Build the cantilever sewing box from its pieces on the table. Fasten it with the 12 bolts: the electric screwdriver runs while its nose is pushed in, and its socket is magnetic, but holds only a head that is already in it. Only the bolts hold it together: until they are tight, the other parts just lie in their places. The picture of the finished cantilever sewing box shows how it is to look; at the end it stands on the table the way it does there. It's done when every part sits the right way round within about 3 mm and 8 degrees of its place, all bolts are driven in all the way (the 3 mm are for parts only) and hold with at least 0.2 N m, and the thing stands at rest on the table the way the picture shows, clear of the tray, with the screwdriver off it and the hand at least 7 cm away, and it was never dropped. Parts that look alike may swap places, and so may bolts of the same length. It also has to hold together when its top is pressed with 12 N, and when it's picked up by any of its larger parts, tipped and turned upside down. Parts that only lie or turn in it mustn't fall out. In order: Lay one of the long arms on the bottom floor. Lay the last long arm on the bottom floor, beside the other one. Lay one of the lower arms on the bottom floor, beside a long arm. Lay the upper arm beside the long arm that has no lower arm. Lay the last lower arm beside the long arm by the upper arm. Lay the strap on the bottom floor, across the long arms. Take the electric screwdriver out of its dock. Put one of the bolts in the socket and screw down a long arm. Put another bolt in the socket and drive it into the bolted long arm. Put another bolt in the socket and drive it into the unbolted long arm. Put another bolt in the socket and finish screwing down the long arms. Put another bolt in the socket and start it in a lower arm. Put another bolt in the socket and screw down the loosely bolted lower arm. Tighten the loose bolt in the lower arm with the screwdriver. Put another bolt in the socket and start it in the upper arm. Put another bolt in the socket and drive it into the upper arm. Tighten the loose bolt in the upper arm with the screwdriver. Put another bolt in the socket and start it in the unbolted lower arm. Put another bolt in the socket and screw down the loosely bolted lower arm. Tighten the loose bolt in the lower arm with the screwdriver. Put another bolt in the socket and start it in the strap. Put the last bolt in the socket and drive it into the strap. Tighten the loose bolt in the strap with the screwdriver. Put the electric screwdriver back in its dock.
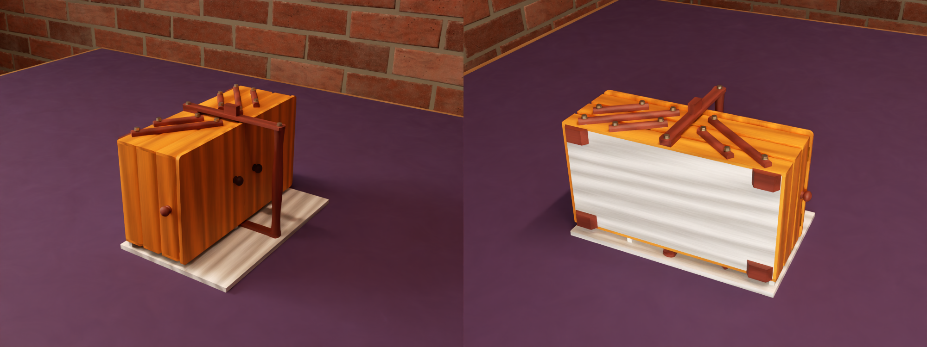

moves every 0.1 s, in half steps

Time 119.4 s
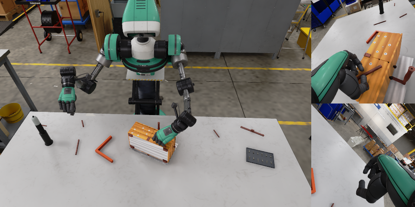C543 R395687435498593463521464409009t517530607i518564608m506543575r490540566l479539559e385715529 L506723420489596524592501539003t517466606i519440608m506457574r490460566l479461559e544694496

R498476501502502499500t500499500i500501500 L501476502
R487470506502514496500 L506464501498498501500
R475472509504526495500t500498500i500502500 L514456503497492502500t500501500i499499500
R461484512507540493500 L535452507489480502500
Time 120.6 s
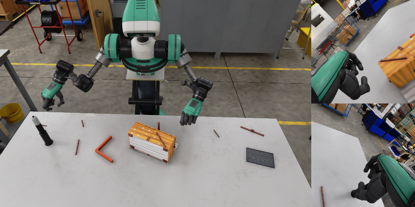C543 R369685443493598483436482425017t517525606i517569608m506543575r490540566l479539559e383707524 L538695425487597478551526582008t517470606i518437608m506457574r490460566l479461560e571711514

R439506516503558486500 L565456514480460494500
R441508518503558486500 L548468510485470495500e514508519
R442506517501556486500 L532480506488482496500
R442508517501556486500e515486479 L515490502493490497500
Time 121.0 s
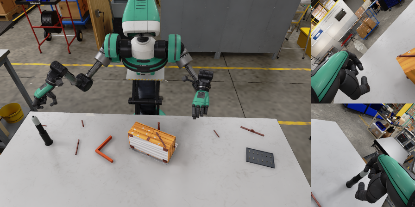C543 R357686447497599486410491457017t517524607i517569608m506543575r490540566l479539559e383703522 L549688426497593464533535588008t517470606i518437608m506457574r490460566l479461560e575713519

R444506516499554487500e544492461 L506496501499496498500
R456506513500544488500e549494461
R471506511502532492500e534492472
R485504507502518496500
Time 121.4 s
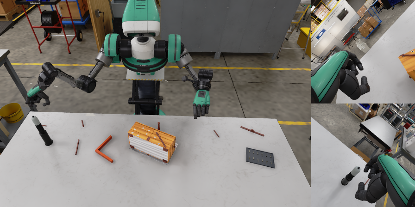C543 R348687449502599486401500488017t517524607i517569608m506543575r490540566l479539559e390701515 L550687426498593463531535588008t517470606i518437608m506457574r490460566l479461560e575713519

hold
L500500500
hold
hold
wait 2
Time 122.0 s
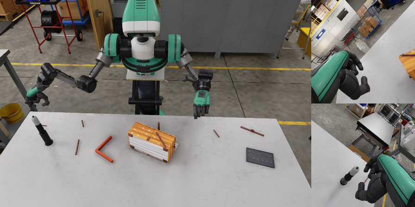C543 R347688450502599486400501491017t517524607i517569608m506543575r490540566l479539559e391701514 L550688426498593463531535588008t517470606i518437608m506457574r490460566l479461560e575713519

B501501500
B505510500
B511523500
B517537500
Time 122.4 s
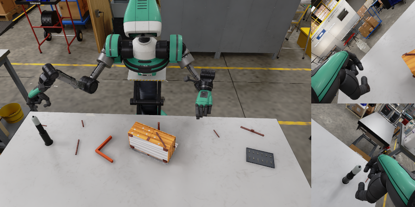C543 R352688447502599486400501491017t517524607i517569608m506543575r490540566l479539559e395701512 L554687424499593463532535588008t517470606i518437608m506457574r490460566l479461560e579713517

B521545501
B522547501
B520541500
B514530500
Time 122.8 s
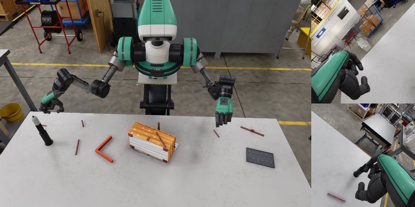C543 R372687436501599487400500490017t517524607i517569608m506543575r490540566l479539559e413701502 L575688413497593464531535588008t517470606i518437608m506457574r490460566l479461560e597713507

B507515500
hold
hold
hold
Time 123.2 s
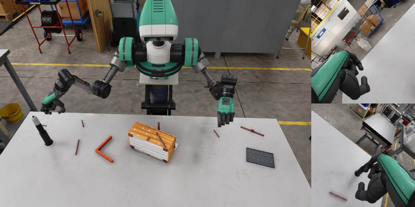C543 R372688436502599486400501490017t517524607i517569608m506543575r490540566l479539559e416701500 L575687413498593463531535588008t517470606i518437608m506457574r490460566l479461560e601713505

hold
R505498497
hold
hold
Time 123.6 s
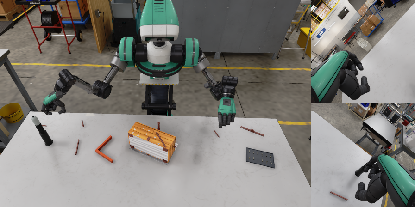C543 R373688435502599486400500490017t517524607i517569608m506543575r490540566l479539559e417701500 L576688412498593464531535588008t517470606i518437608m506457574r490460566l479461560e601713505

hold
hold
hold
hold
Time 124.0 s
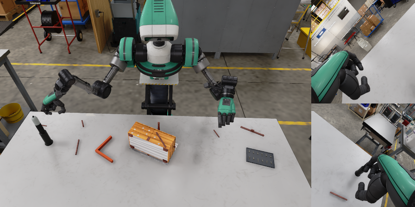C543 R373688435502599486400501490017t517524607i517569608m506543575r490540566l479539559e417701500 L576688412498593463531535588008t517470606i518437608m506457574r490460566l479461560e601713505

hold
hold
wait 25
R500508500
R498520501
